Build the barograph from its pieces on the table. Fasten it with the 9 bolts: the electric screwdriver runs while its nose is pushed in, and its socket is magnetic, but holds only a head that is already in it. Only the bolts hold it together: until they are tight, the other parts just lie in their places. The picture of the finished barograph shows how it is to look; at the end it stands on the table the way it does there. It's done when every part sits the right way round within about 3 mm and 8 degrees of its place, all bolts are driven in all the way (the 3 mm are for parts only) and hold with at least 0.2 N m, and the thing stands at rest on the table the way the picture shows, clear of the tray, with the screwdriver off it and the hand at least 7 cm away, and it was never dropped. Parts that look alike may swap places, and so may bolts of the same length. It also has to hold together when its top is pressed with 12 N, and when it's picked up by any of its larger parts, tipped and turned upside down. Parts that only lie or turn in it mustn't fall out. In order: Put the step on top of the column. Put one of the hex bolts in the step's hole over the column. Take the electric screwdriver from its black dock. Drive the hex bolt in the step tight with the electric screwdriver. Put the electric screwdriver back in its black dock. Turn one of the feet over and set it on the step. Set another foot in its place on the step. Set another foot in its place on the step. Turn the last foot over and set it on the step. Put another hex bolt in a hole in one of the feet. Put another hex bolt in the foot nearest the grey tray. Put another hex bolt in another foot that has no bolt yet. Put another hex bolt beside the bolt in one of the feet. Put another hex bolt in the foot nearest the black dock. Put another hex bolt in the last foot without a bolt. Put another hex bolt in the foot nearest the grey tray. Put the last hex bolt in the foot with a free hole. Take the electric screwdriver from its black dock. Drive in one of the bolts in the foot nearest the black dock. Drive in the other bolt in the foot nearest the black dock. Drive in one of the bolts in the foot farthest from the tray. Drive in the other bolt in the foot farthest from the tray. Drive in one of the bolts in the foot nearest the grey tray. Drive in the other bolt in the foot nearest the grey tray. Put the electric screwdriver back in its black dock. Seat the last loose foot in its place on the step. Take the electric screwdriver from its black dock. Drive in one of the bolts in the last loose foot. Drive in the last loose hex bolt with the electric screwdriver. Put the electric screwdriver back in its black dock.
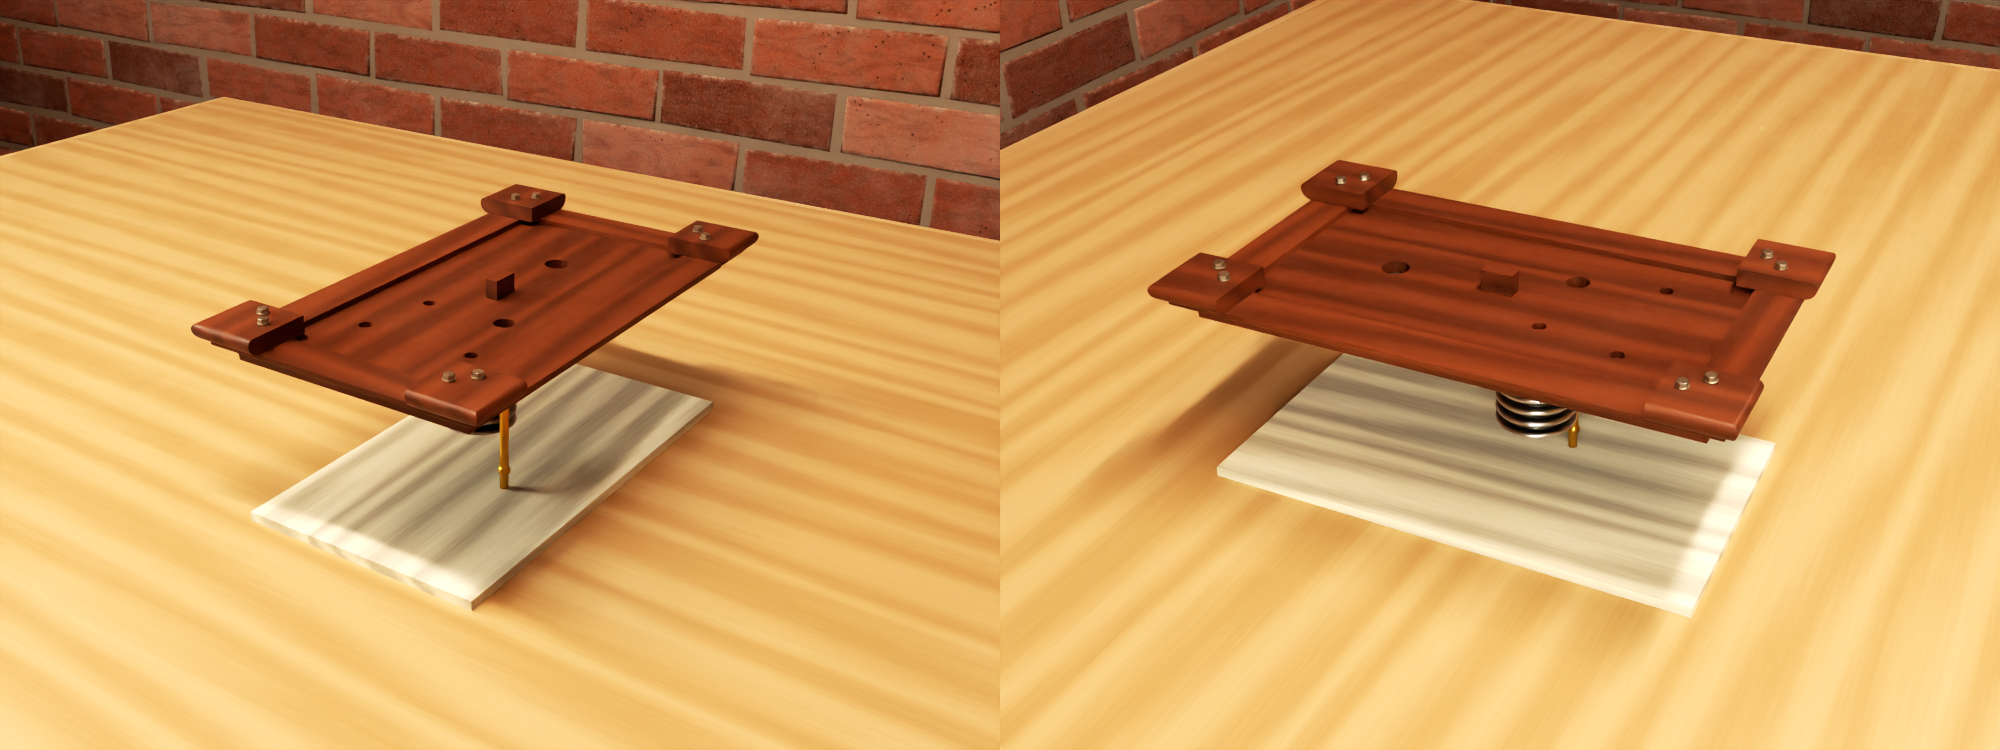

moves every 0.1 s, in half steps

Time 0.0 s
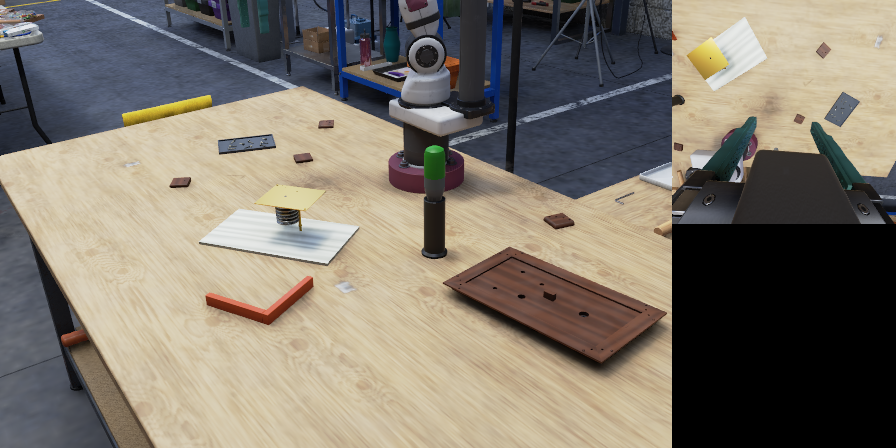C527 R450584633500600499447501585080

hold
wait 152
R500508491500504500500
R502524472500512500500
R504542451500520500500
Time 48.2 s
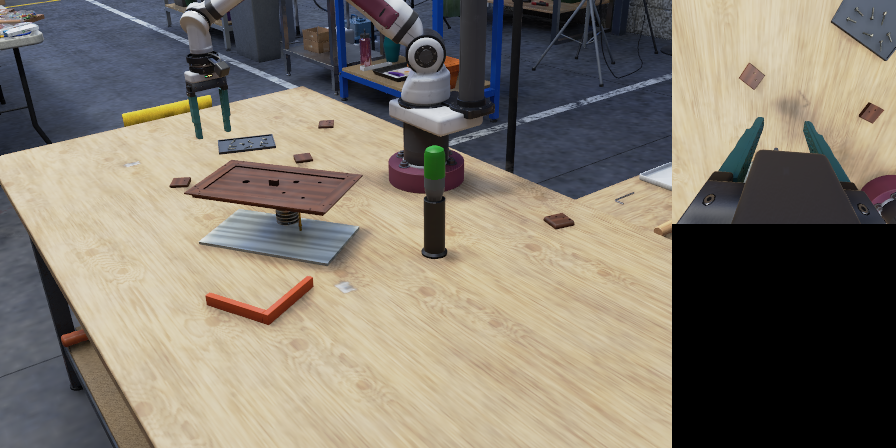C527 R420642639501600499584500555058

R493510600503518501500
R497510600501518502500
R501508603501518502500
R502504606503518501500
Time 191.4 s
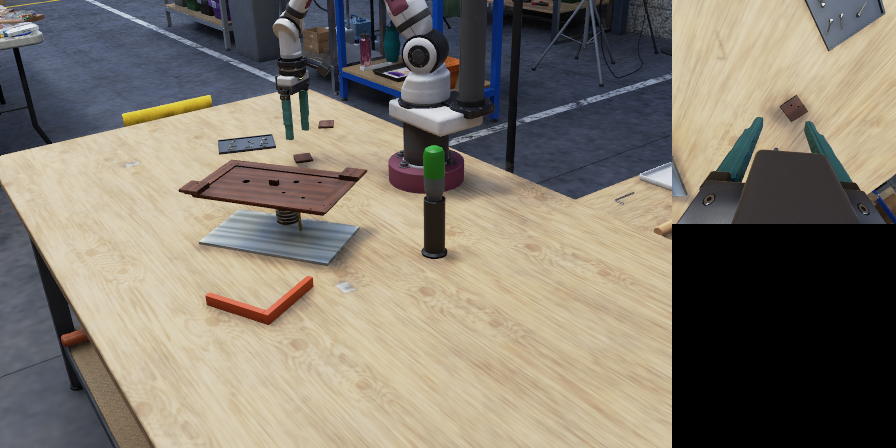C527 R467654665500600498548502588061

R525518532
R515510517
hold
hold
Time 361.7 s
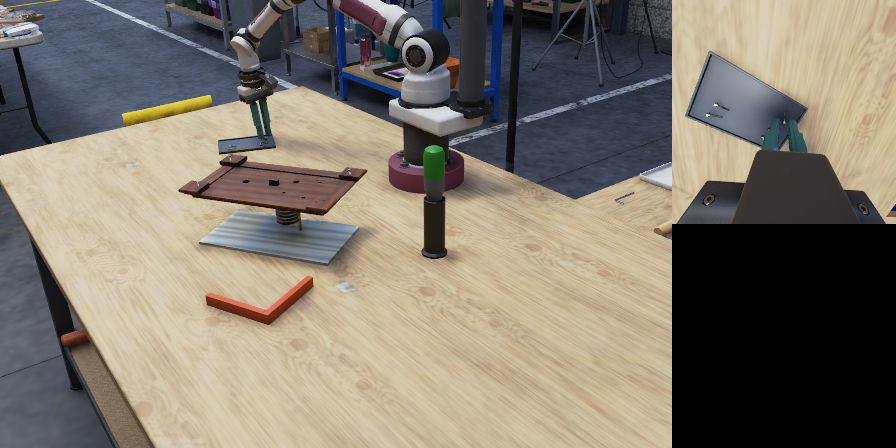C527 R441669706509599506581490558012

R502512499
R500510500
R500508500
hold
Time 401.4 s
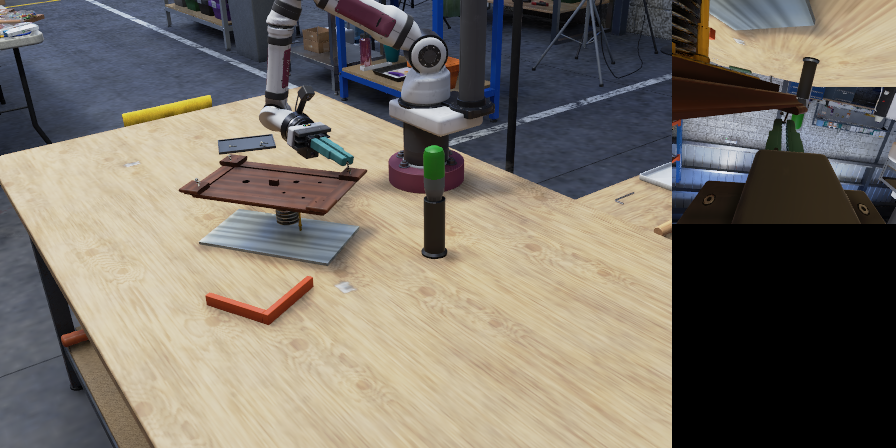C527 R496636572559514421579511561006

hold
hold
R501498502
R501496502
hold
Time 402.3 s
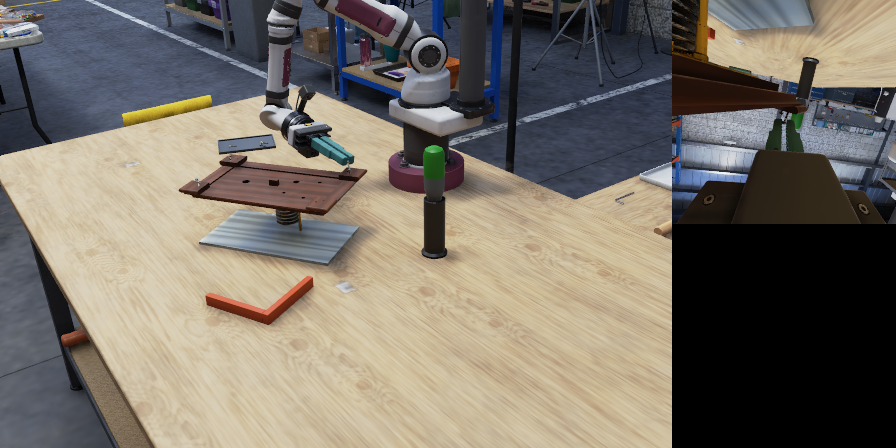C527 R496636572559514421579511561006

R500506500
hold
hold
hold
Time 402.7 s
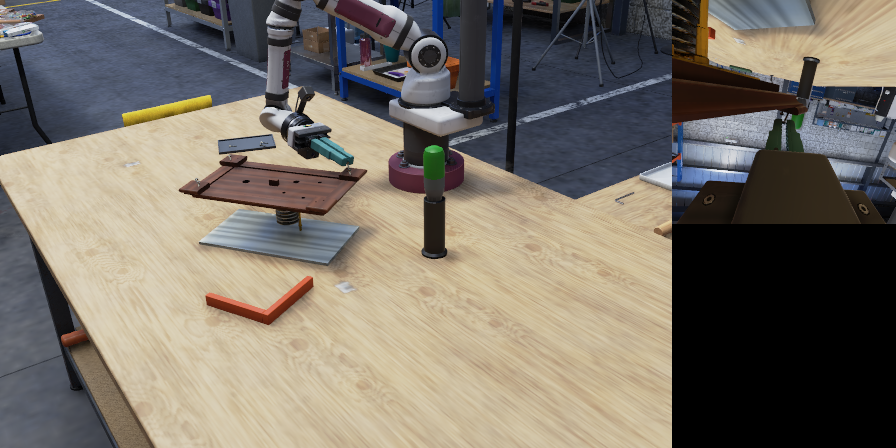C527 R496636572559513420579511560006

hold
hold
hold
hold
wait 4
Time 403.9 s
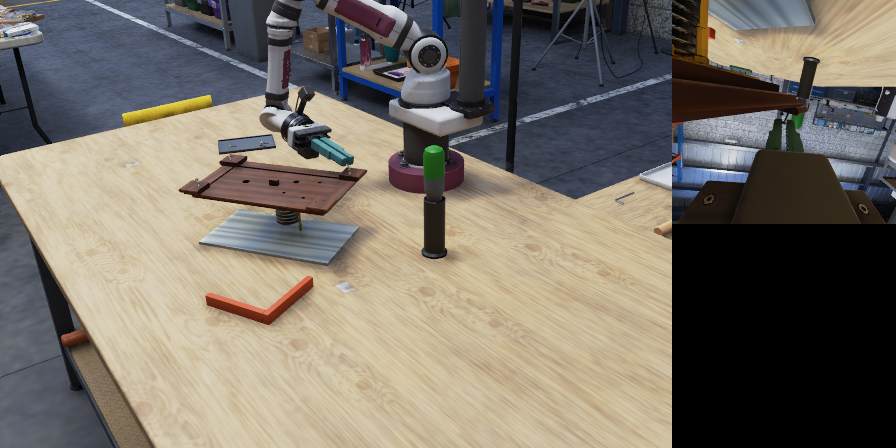C527 R496636572559513420579511560006

R503498501
hold
R500498500
hold
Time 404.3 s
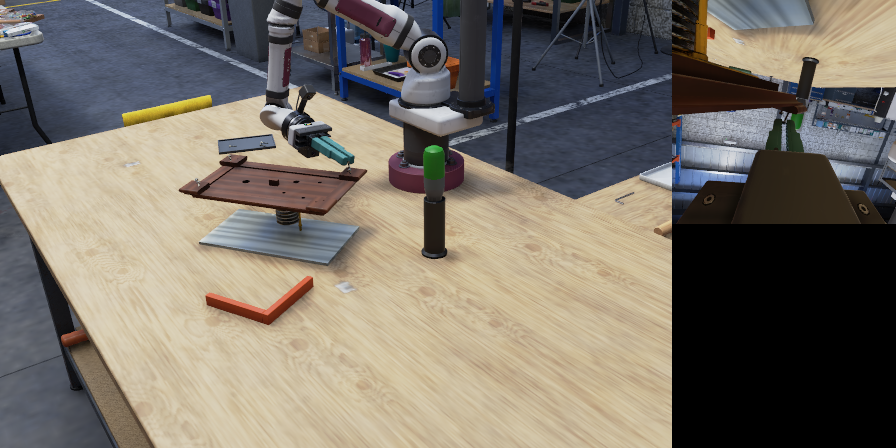C527 R496635572559514421579511561006

R499502498
R499504498
R500504500
R500504500
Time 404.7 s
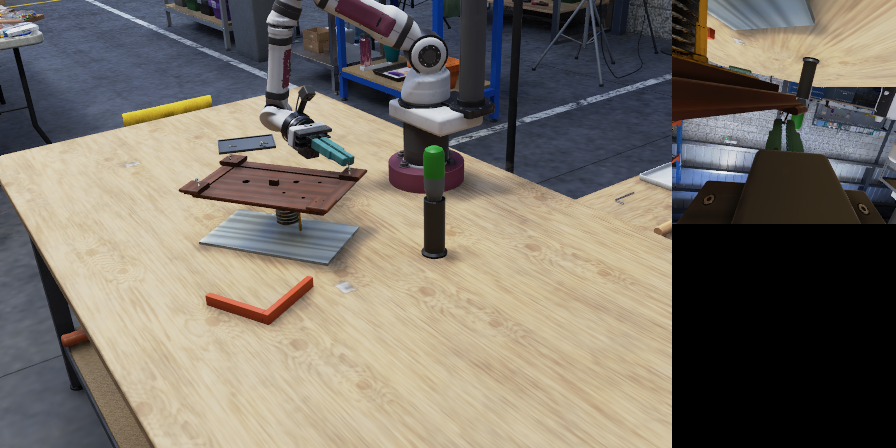C527 R496636572559514421579511561006

hold
hold
hold
hold
hold
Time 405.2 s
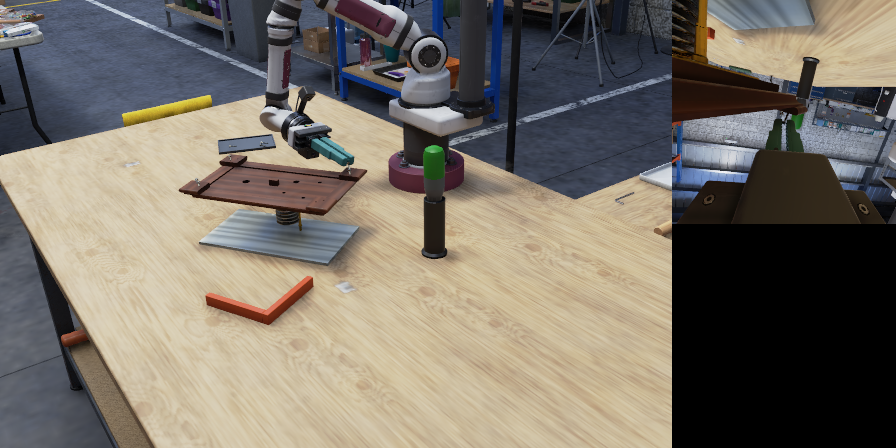C527 R496636572559513421579511561006

hold
hold
hold
hold
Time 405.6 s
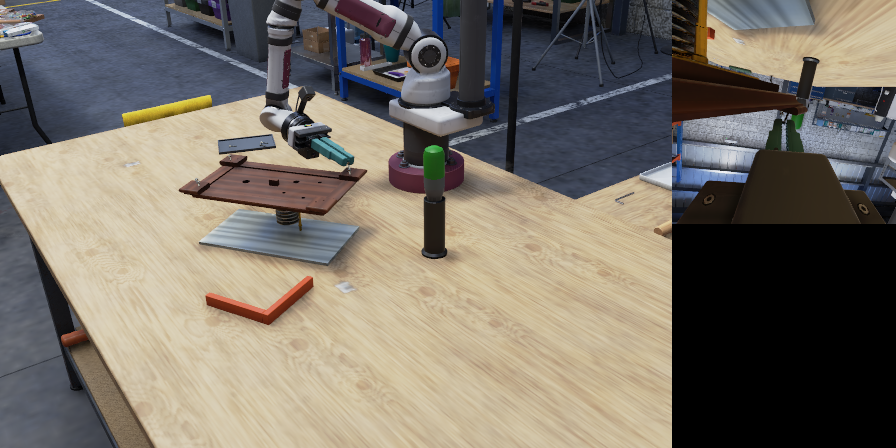C527 R496636572559513421579511561006

hold
hold
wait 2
R500502500
R500498500
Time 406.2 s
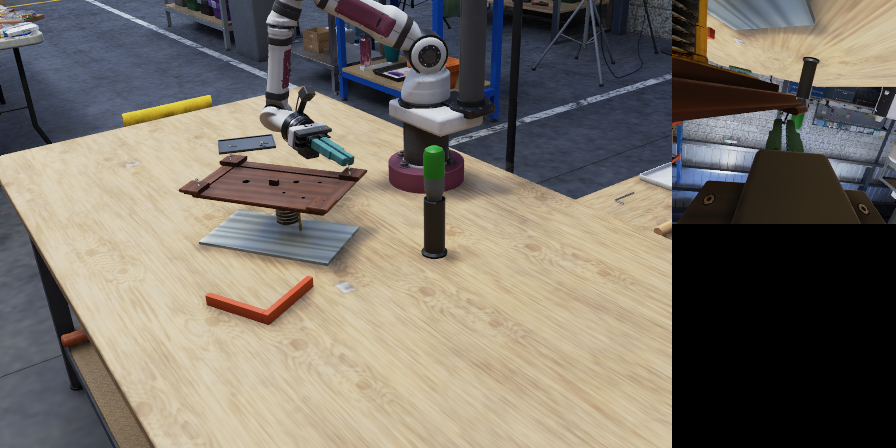C527 R496636572559514421579511561006

R500496500
R500496500
hold
R499502503
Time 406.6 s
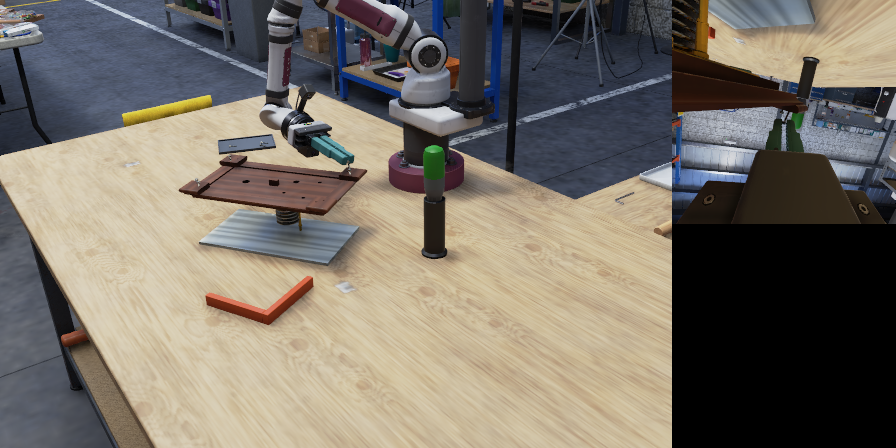C527 R496635572559514421579511561006

R499504503
R498506501
hold
R500504500
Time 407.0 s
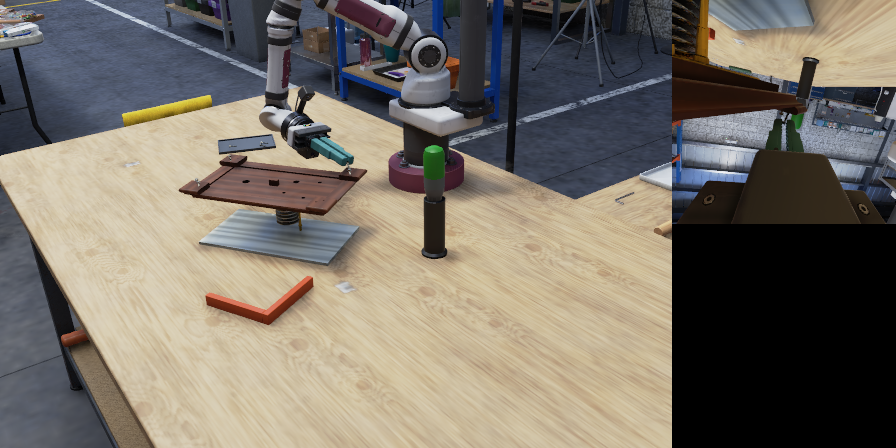C527 R496636572559514421579511561006

hold
hold
hold
hold
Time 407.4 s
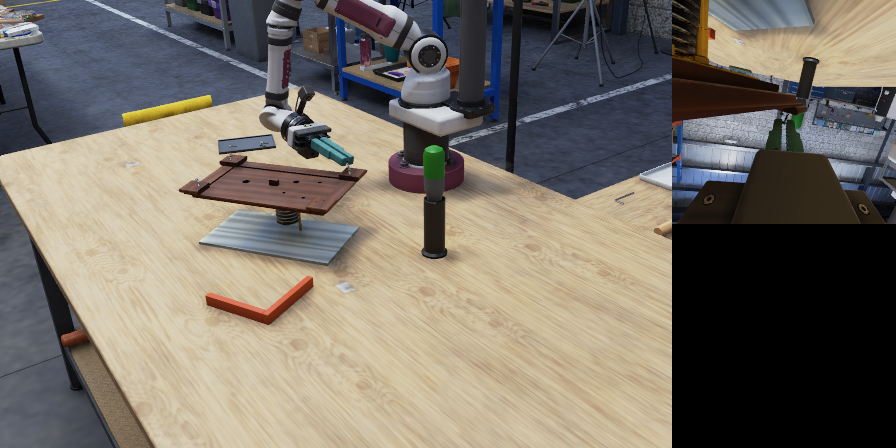C527 R496636572559513421579511561006

hold
hold
hold
hold
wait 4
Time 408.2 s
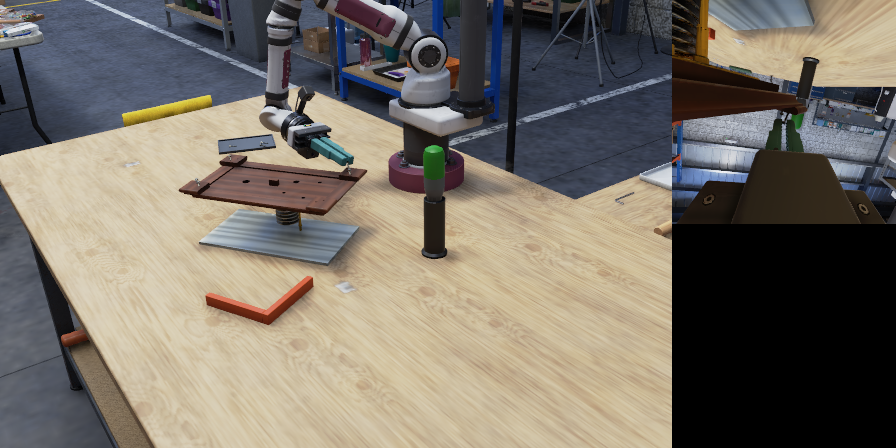C527 R496636572559513421579511561006

R500502500
R500498500
R500496500
R501496497
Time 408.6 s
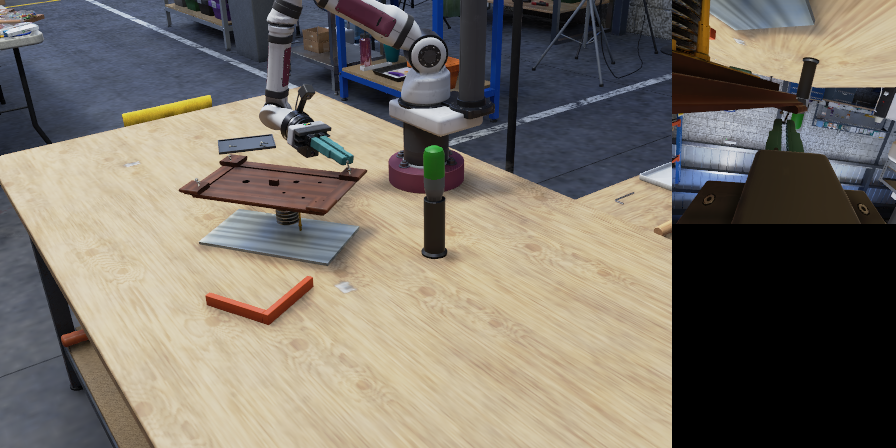C527 R496635572559514421579511561006

R500500496
R499504498
R500506500
hold
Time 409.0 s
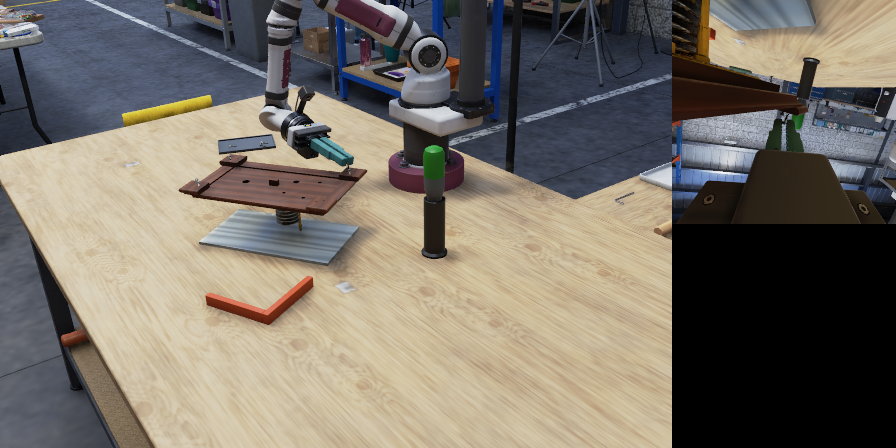C527 R496636572559514421579511561006

R500504500
hold
hold
hold
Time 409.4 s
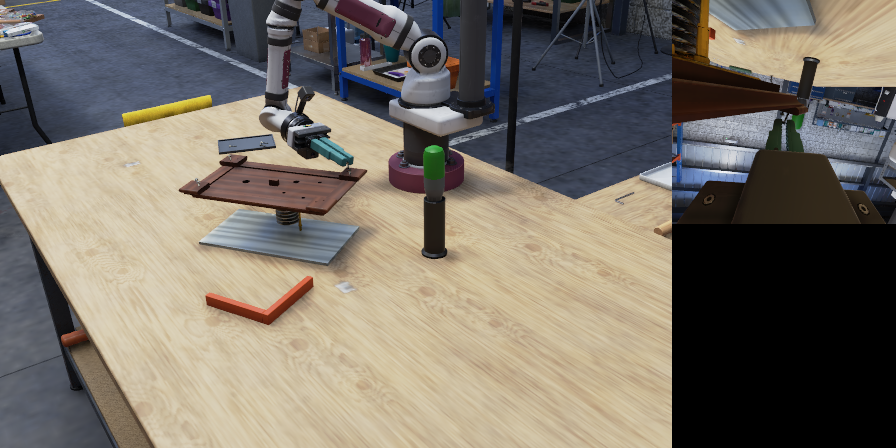C527 R496636572559513421579511561006

hold
hold
hold
hold
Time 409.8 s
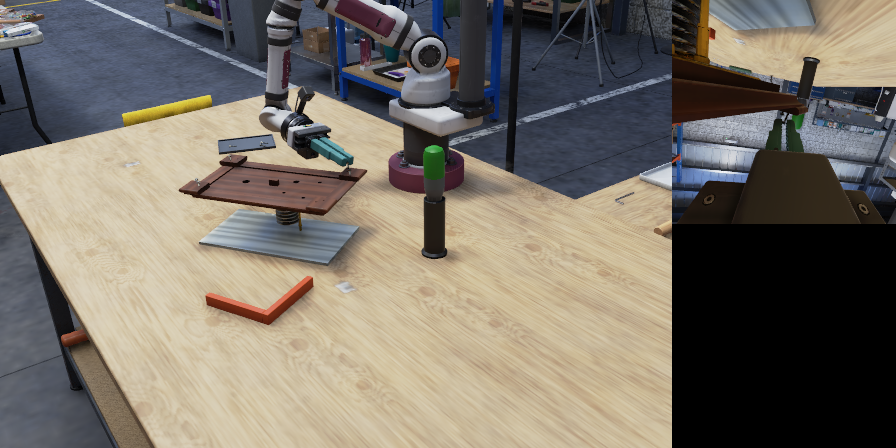C527 R496636572559513421579511561006

hold
hold
hold
hold
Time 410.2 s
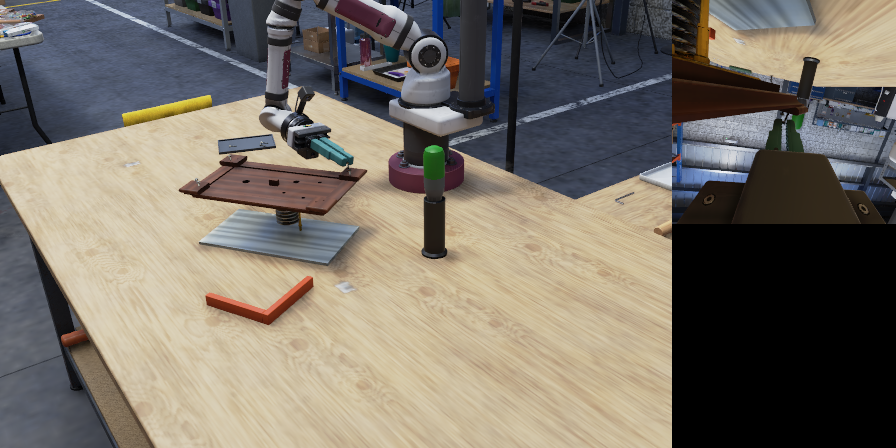C527 R496636572559513421579511561006

hold
hold
hold
R502500499
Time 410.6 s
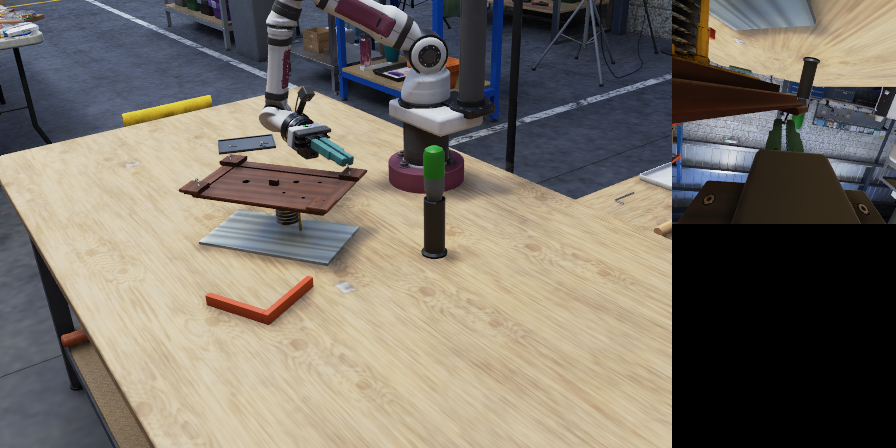C527 R496636572559513421579511561006

R503498501
R501496502
R501498502
R501502502
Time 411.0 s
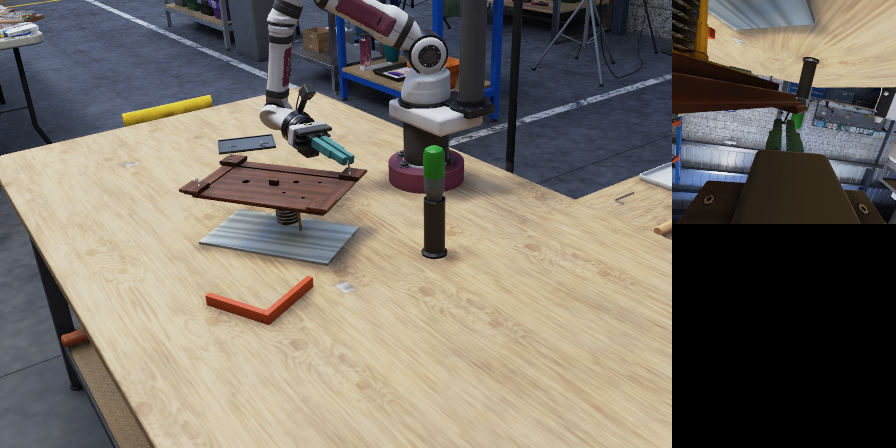C527 R496635572559514421579511561006

R500504500
R500504500
R500504500
hold
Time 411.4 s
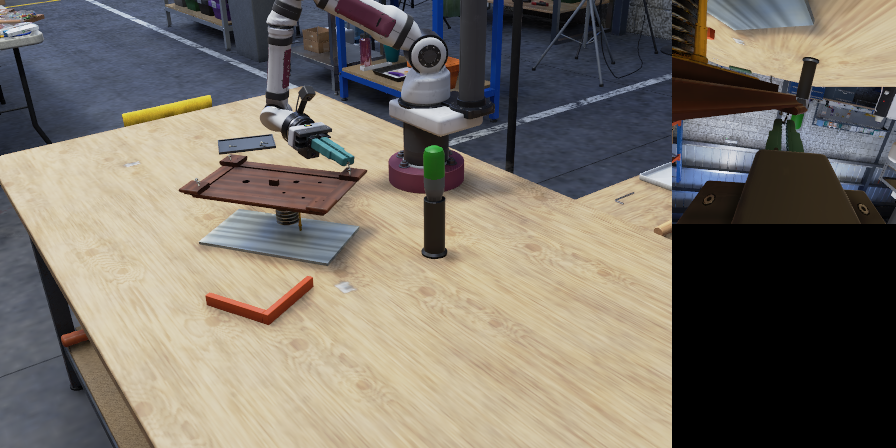C527 R496636572559514421579511561006

hold
hold
hold
hold
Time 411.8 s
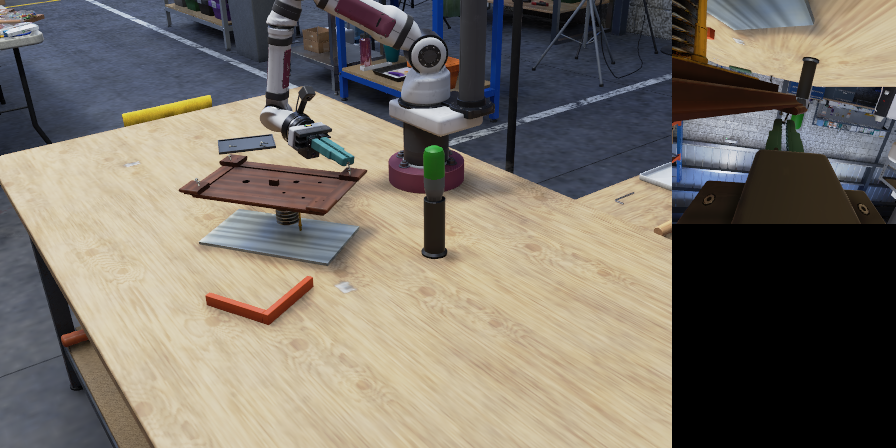C527 R496636572559513421579511561006

hold
hold
hold
hold
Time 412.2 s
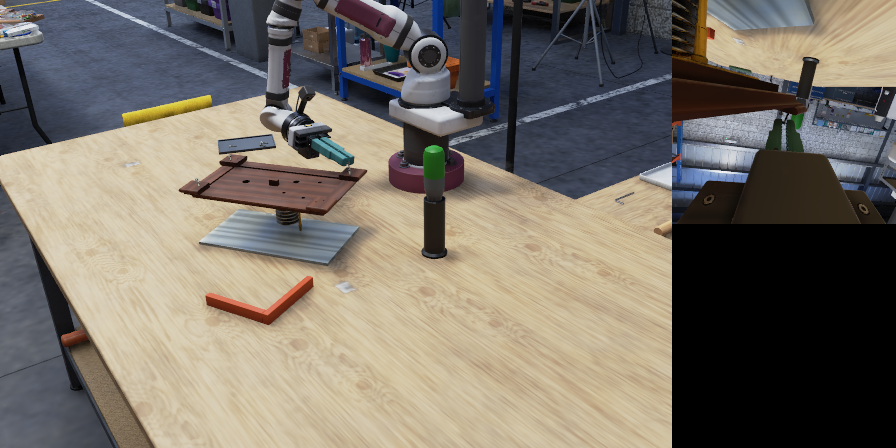C527 R496636572559513421579511561006

hold
hold
hold
hold
hold
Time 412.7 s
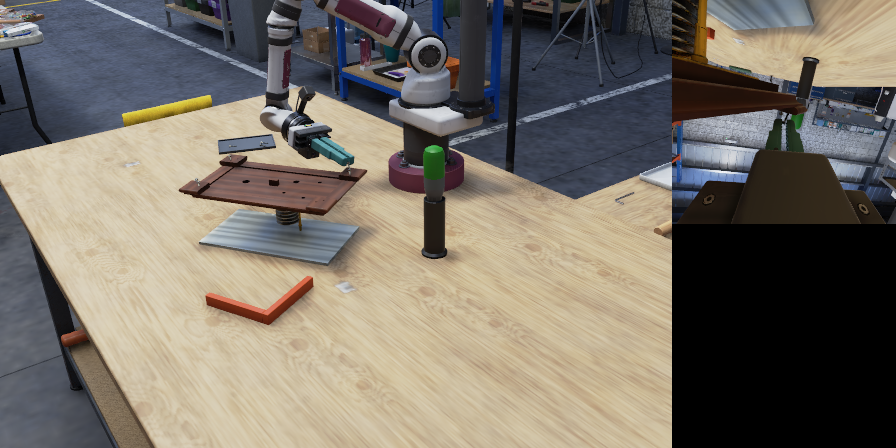C527 R496636572559513421579511561006

R500500500
R499496498
hold
R499498498
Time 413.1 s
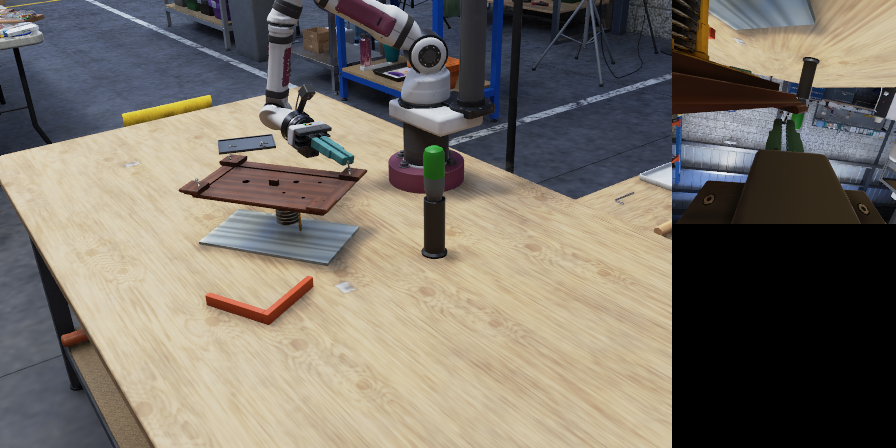C527 R496635572559514421579511561006

R499502498
R500504500
R500504500
R500504500
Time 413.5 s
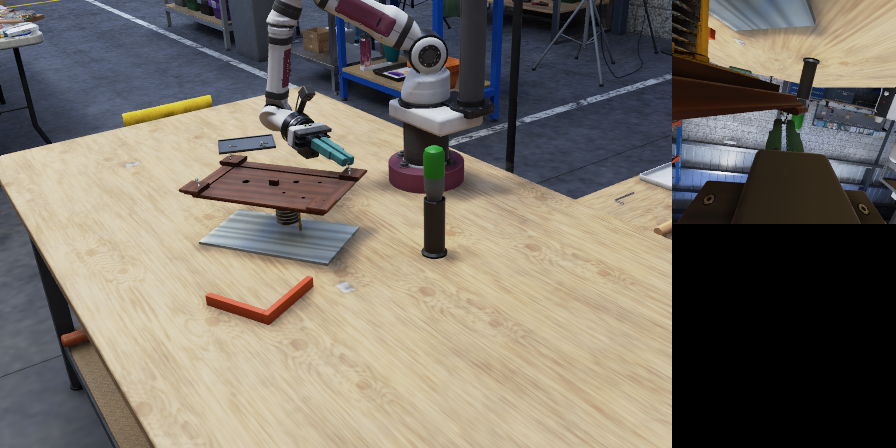C527 R496636571559514421579511561006

R499504498
hold
hold
hold
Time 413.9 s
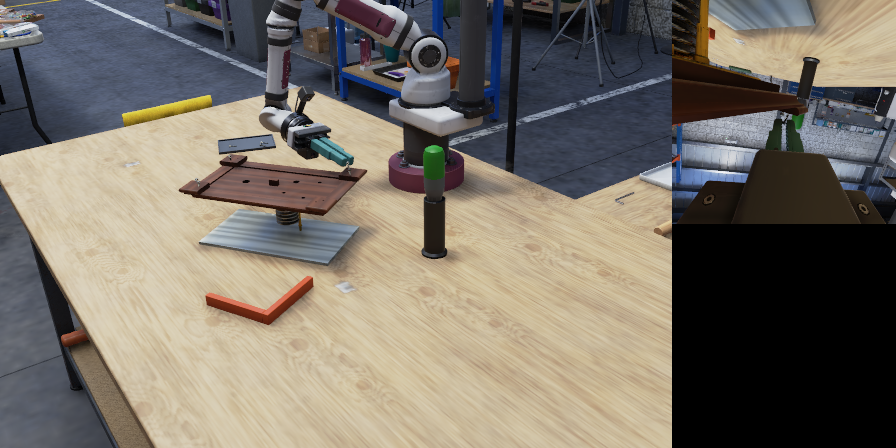C527 R496636571559513421579511561006

hold
hold
hold
hold
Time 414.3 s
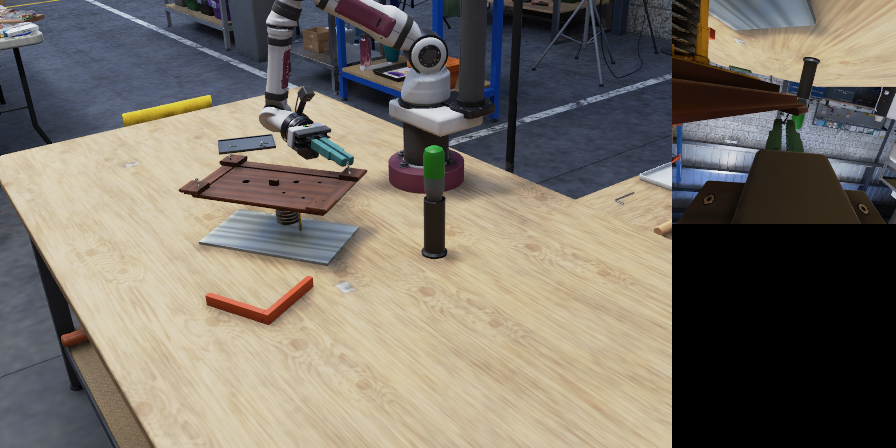C527 R496636571559513421579511561006

hold
hold
hold
hold
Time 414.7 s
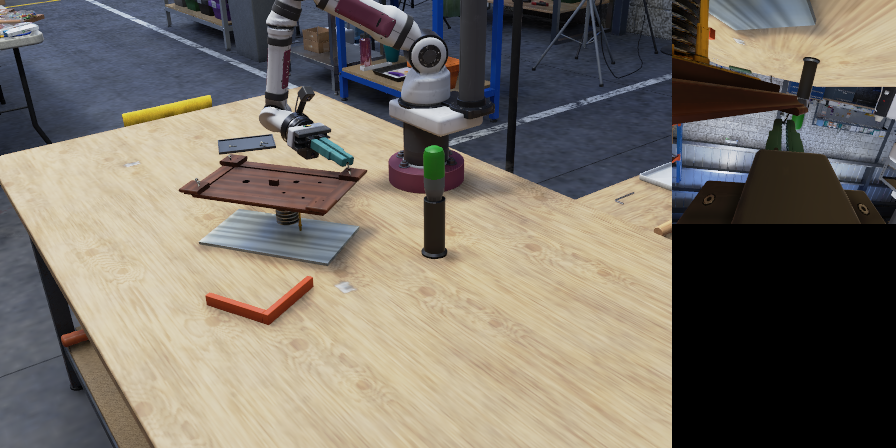C527 R496636571559513421579511561006

hold
hold
R500500500
R500496500
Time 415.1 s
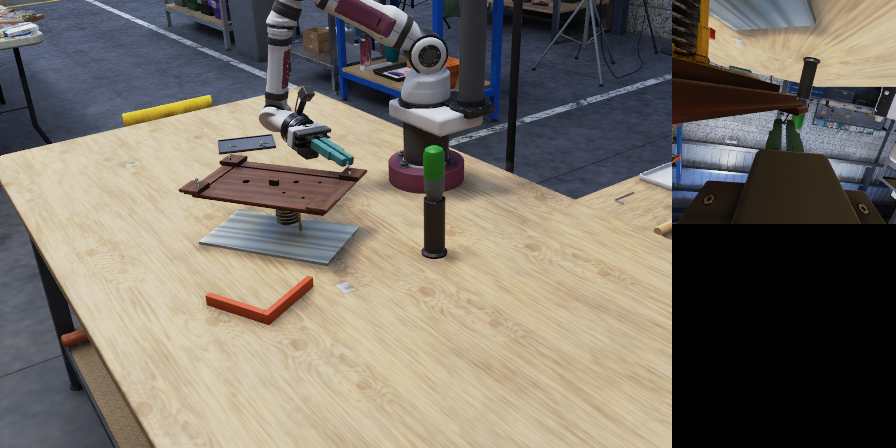C527 R496636571559514421579511561006

R500490500
R501488502
R502490504
R505494506
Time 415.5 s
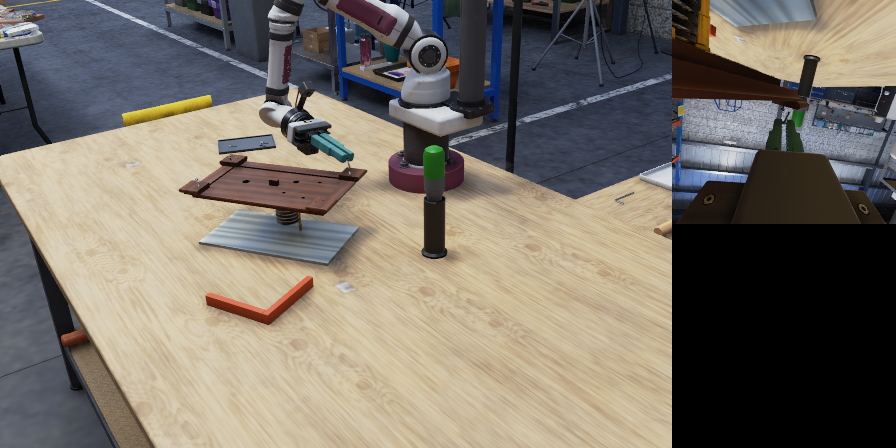C527 R496634572559514421579511561006

hold
R502500504
hold
hold
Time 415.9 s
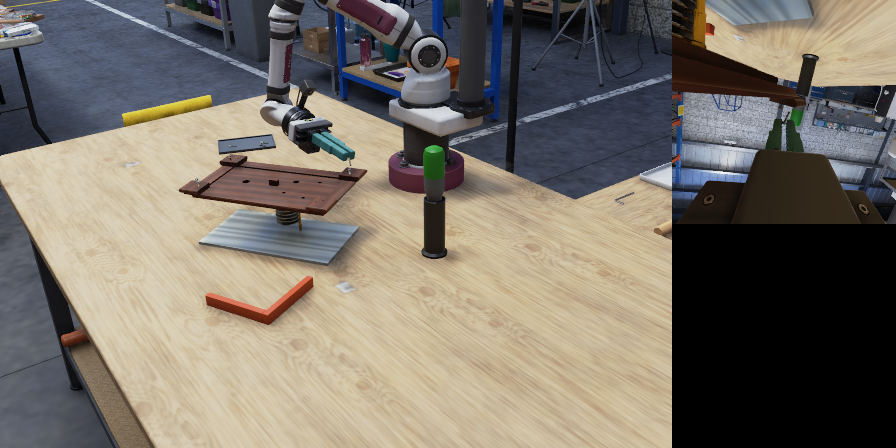C527 R496633573559514421579511561006

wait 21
R499502498
R496504497
R496504497
R497506499
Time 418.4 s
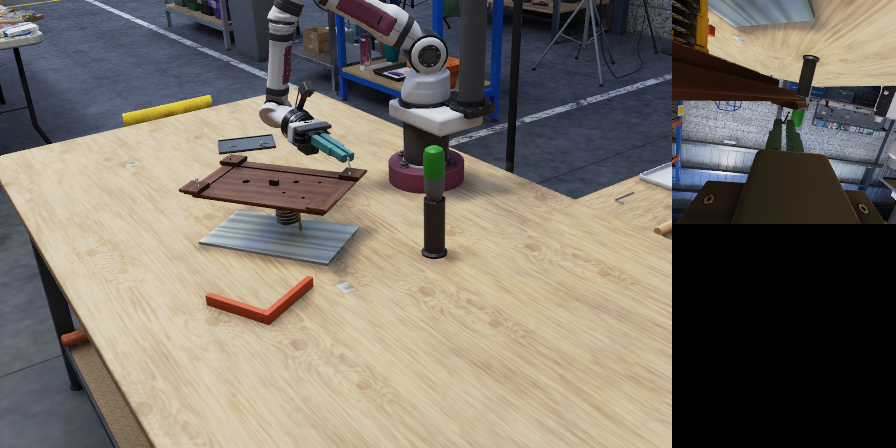C527 R496634572559514421579511561006

hold
R500504500
R500504500
R499504498
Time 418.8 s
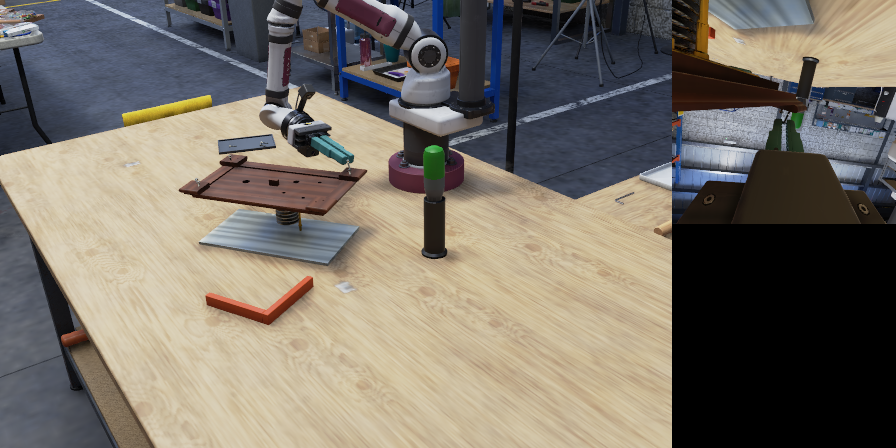C527 R496635572559514421579511561006

hold
R500504500
hold
hold
